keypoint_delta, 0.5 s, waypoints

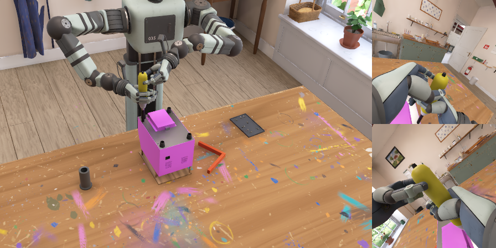R -55 894 1279, 100 -3 8, 8 -1 -100, 0, tips 11 44 99, 18 42 105, 3 37 103, -9 36 99. L -97 839 1278, -88 34 -33, -35 0 94, 16, tips 13 -20 104, 13 -59 105, 5 -38 53, -9 -37 47. Base. Camera 1218, 4 63 78, 100 -7 0

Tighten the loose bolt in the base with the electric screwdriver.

R500504500499499503500499494t506521486i498480488m502495497r500500500 L501503500505500485494500514t504464484i506535484m500500500r500500500 B500500500
